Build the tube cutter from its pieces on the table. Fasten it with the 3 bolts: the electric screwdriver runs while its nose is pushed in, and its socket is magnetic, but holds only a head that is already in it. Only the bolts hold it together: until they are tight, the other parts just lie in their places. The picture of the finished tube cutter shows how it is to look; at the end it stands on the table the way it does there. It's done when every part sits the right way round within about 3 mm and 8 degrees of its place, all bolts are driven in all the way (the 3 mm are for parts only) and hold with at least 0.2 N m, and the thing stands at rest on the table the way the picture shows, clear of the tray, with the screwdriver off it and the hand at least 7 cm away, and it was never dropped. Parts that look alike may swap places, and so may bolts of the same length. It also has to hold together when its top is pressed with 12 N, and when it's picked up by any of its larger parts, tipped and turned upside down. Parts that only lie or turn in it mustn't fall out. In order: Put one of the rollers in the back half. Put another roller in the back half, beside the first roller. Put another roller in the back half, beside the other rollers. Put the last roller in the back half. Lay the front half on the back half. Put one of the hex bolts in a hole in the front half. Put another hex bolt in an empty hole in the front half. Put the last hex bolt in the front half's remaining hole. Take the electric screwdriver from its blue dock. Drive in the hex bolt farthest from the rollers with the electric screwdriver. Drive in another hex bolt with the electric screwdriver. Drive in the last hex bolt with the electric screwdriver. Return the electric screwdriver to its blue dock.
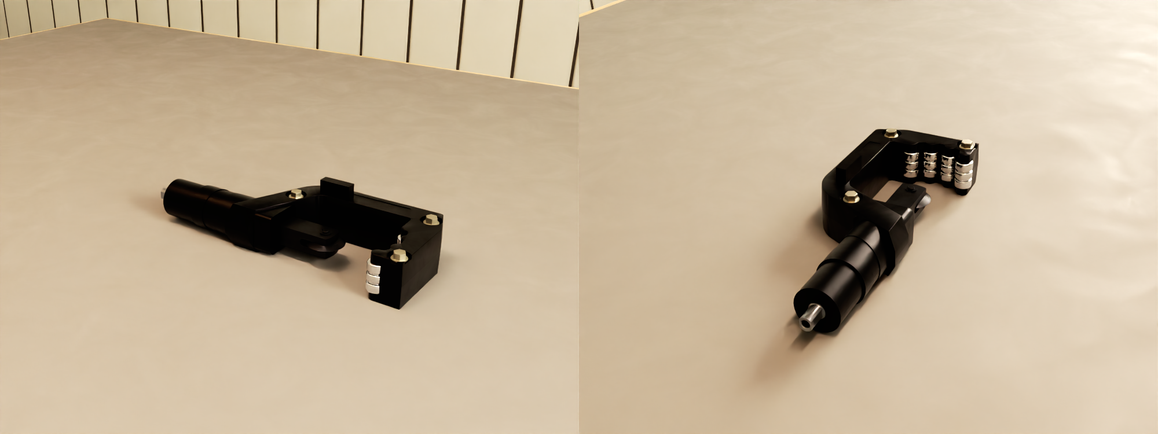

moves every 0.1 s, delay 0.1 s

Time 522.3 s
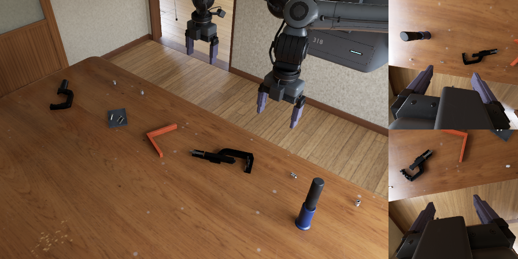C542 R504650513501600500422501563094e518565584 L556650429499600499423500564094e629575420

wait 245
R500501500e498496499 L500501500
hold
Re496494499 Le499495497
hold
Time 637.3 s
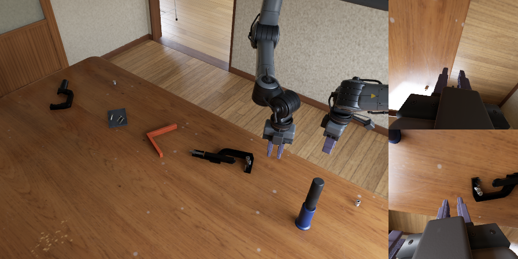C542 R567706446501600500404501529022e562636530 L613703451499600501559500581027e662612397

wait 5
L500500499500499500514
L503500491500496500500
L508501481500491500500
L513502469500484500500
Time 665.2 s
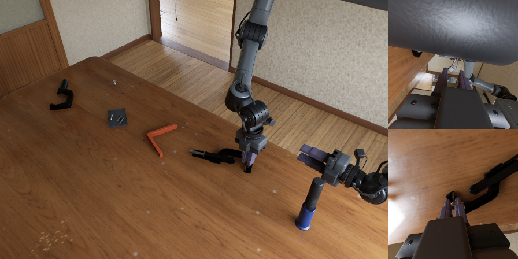C542 R546716447502600501426501568013e550634527 L578679424422500562500400500027e681615403

hold
hold
hold
hold
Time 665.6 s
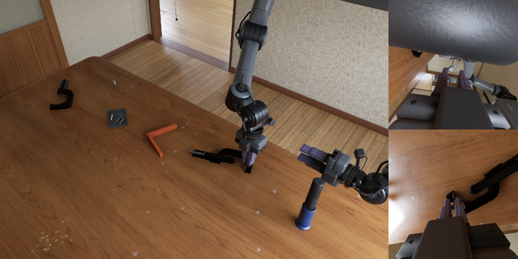C542 R546716447502600501426501568013e550634527 L578679424422500562500400501027e681615403

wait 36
R499499500499500501500
R498498501498500503500
R498499501498500503500
hold
hold
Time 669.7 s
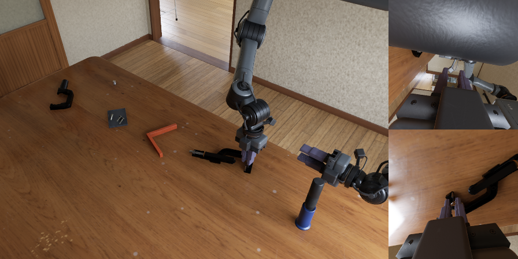C542 R545715447499600499427500568013e548634530 L578679424422500562500400500027e681615403

hold
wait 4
R500501500
hold
R500501500
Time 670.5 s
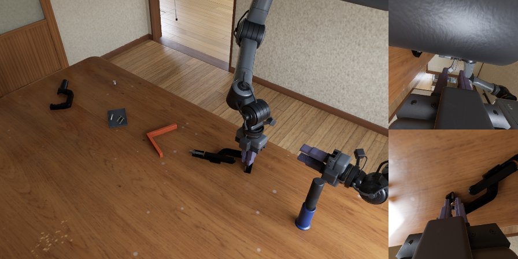C542 R545715447499600499426500568013e548634529 L578679424422500562500400501027e681615403

R501502500
R501502501
hold
R500501502
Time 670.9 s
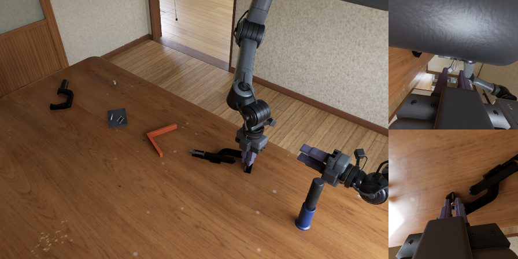C542 R545716447499600498426500568013e548634530 L578679424422500562500400501027e681615403

R499501501
hold
R499501501
R498501501
R498501500
hold
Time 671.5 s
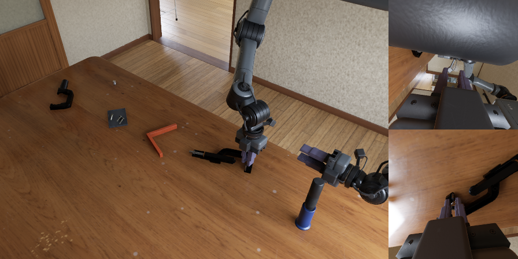C542 R545716447499600498426501568013e548634529 L578679424422500562500400501027e681615403

R499500500
hold
R499500500
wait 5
Re526506509
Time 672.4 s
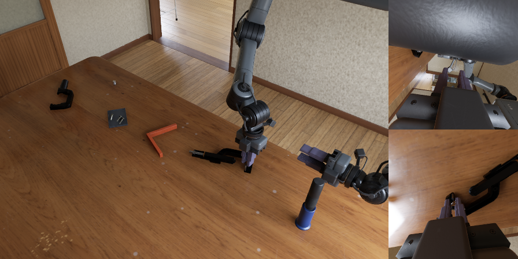C542 R545717447499600499427500568013e548634529 L578679424422500562500400501027e681615403

hold
hold
R499500500
R500502500
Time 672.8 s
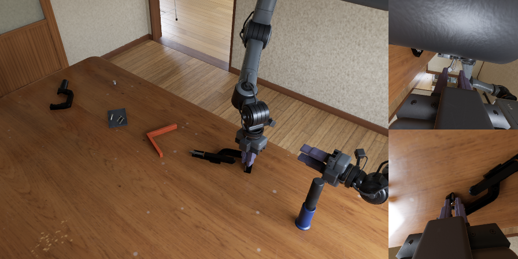C542 R545717447499600498426500568013e554636532 L578679424422500562500400501027e681615403

R500505500
R500506500
R500506500
R500506500
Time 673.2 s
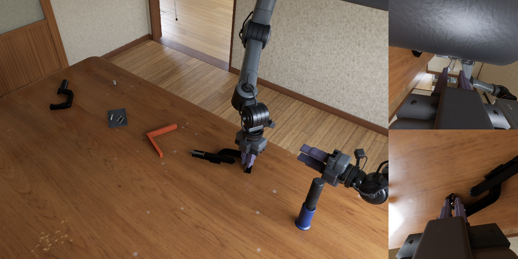C542 R545719447499600499427500568013e553635531 L578679424422500562500400501027e681615403

R500505500
R500504501
R500505501
R500506501
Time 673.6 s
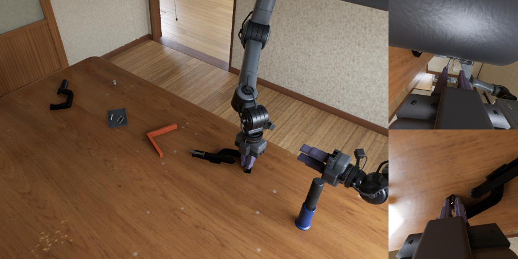C542 R545721447499600499427500568013e553635530 L578679424422500562500400501027e681615403

R500505501
hold
hold
hold
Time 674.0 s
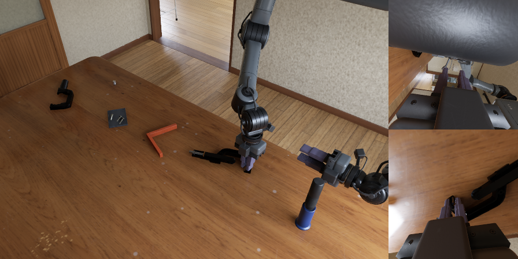C542 R545722447499600498427500568013e552635530 L578679424422500562500400501027e681615403

hold
hold
R500501501500500500515
R500501501500500500509
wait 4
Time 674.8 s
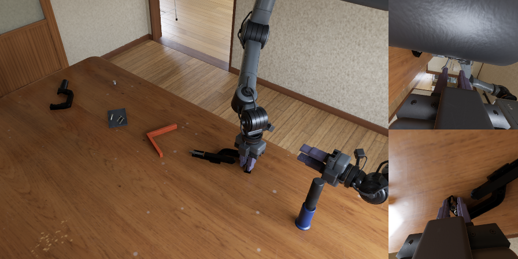C542 R545722447499600499427500568022e552635530 L578679424422500562500400501027e681615403

hold
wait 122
R500493500 L500503505497500497500
R500483499 L501508512493500493500
R501474499 L504515519487501488500
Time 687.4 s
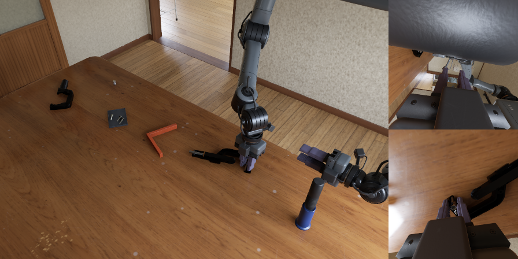C542 R545720447499600498426500568022e553635531 L578680426422505562497400504027e683614403

R500469499 L508521525481501483500
R500472500 L515524521478502480500
R500479501 L522523511477502478500
R500488500 L527520499476503477500
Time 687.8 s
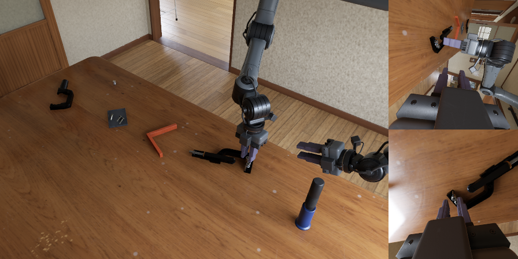C542 R545708447499600498427501568022e560636533 L583690435429542557472409532027e691609400

L530518493476504477500
R500499500 L534515486477505477500e500483485
L539514479477505476500
L541513474477504476500
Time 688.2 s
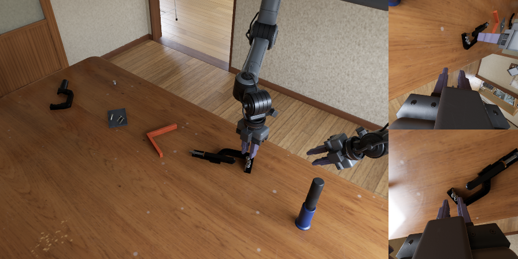C542 R545706447499600498427500568022e561636533 L597697431454580539448441562027e692602395

L542513475478504476500
L539511477480504478500
L533509481482504481500
L525506486486503486500
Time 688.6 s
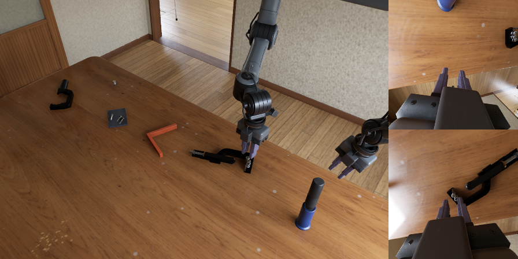C542 R545706447499600498427500568022e561636532 L615702420486598511439482577027e688601393

L517504490491502490500
L510502494495501494500
L503501498
L501501500499500499500
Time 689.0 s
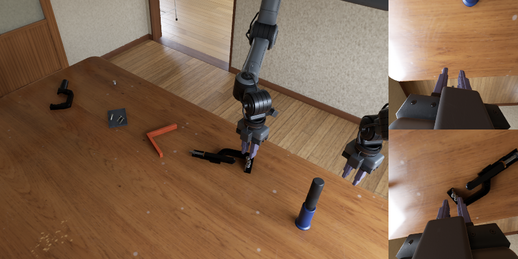C542 R545706447499600498427500568022e561636533 L621703417498600499440500580027e686602392

L500500500
hold
hold
hold
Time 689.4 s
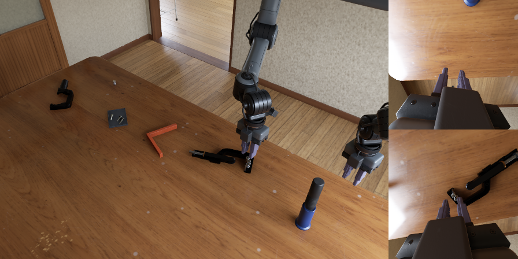C542 R545706447499600498427500568022e561636532 L621703417499600499440500580027e685602392

B500497500
B501490500
B503479500
R498500501 B504467500
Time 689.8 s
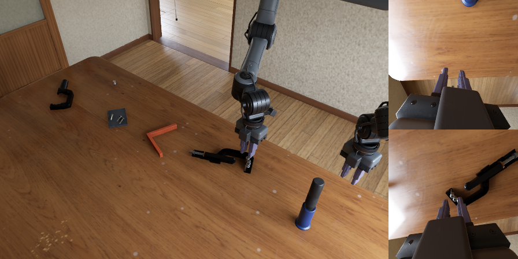C542 R542706449499600498427501568022e557636535 L618703419499600499440501580027e682602395

B505457500
B505449500
B506443500
B507438500
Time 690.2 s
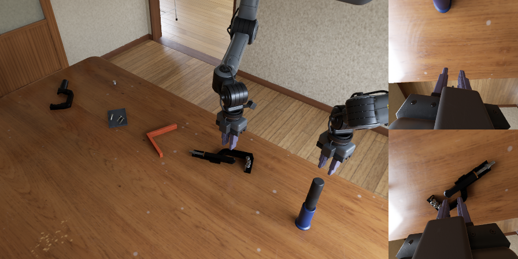C542 R523706461499600498427500568022e539636547 L599703431499600499440500580027e663602407

B507436500
B507436500
B507438500
B506442500
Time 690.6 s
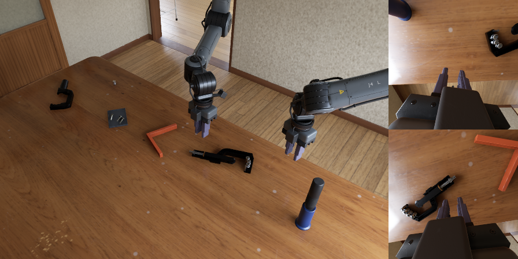C542 R499706477499600498427500568022e515636562 L575703447499600499440500580027e640602422

B506447500
B505455500
B504464500
L502500499 B503475500
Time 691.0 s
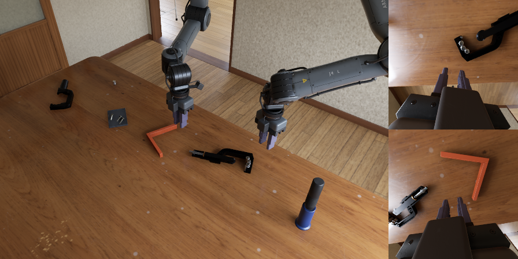C542 R481706488499600498427500568022e497636573 L558703458499600499440500580027e622603433

B502486500
hold
hold
hold
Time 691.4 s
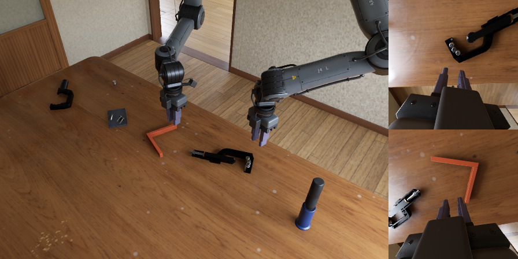C542 R479706490499600498427501568022e494636575 L555703459499600499440501580027e619602435

hold
hold
hold
hold
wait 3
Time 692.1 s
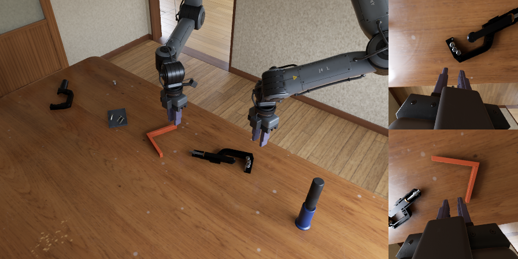C542 R479706490499600498427500568022e494636575 L555703459499600499440500580027e619602435

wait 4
R499500501500500500518
R494500508
R487500517
R479500526
R473501532
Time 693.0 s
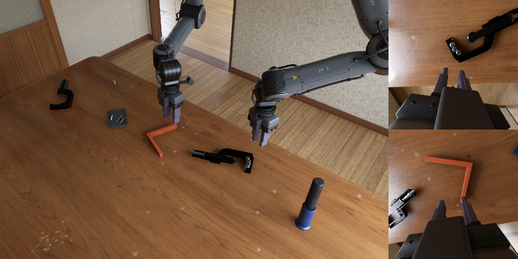C542 R473706496499600498427501568040e496637580 L555703459499600499440500580027e619602435

R469501536
R467501538
R467501539
R467502538501500500500
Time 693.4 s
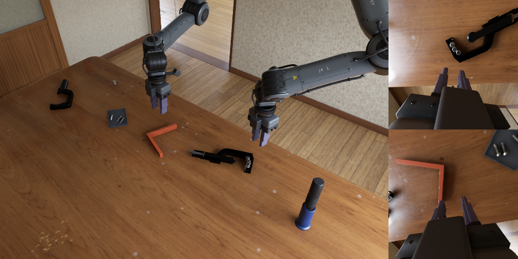C542 R459706513499600498426501568040e499636588 L555703460499600499440500580027e619602435

R467501538
R466499538e501500502
R466499538
R466500538
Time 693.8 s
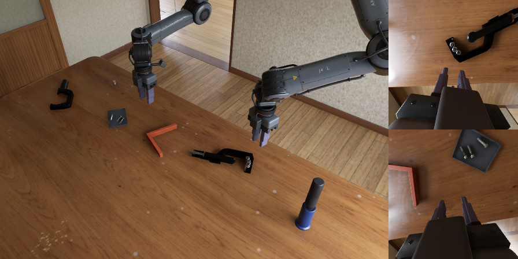C542 R444706530499600499426500568040e500636590 L555703460499600499440500580027e619603435

R468501539501500499500
R469500541e488498503
R468499540
R467499541
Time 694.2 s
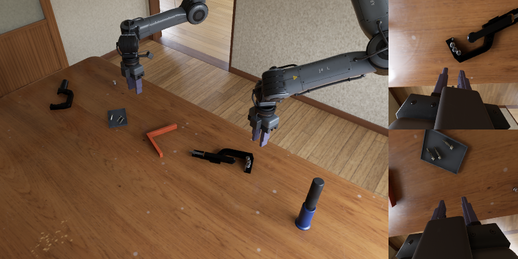C542 R429706548500600499426501568040e495635591 L555703459499600499440500580027e619602435

R468500540
R467500539
R467500538
R467500537
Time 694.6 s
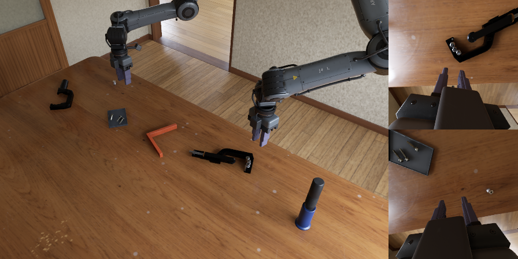C542 R415706565500600499426501568040e485633597 L555703460499600499440500580027e619602435

R467501537
R467503537501500500500
R473510531
R481518523500500500500
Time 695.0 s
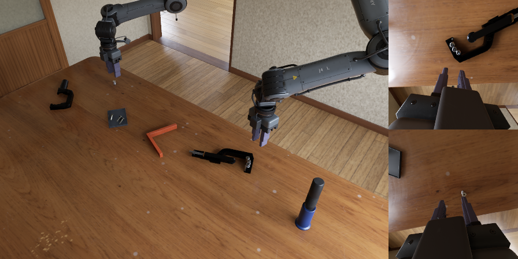C542 R401709580501600500426501568040e473627604 L555703460499600499440500580027e619602435

R491519513
R496515505
R499509500
hold
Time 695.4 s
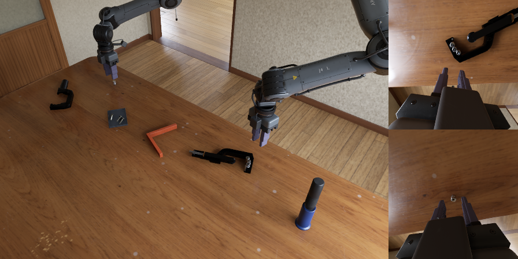C542 R398715584501600500426501568040e470625605 L555703459499600499440500580027e619602435

hold
hold
R500501500
hold
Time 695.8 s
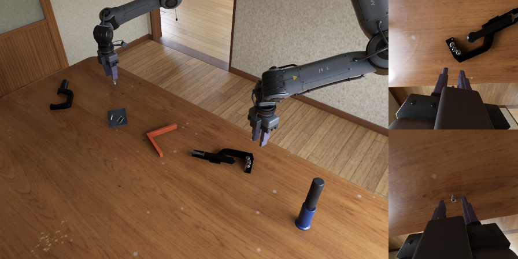C542 R398715584501600500426501568040e470625605 L555703459499600499440500580027e619602435

hold
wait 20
R500501500500500500486
R500507500
R500513500
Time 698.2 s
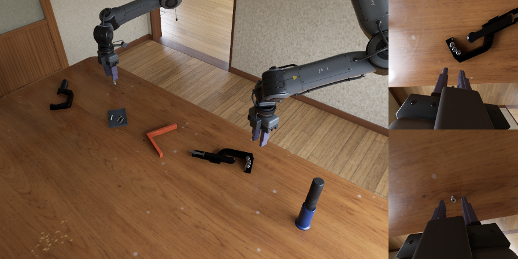C542 R398717584501600500426501568037e470625605 L555703460499600499440500580027e619602435

R499515499
R499514500
R500512500
R500509500
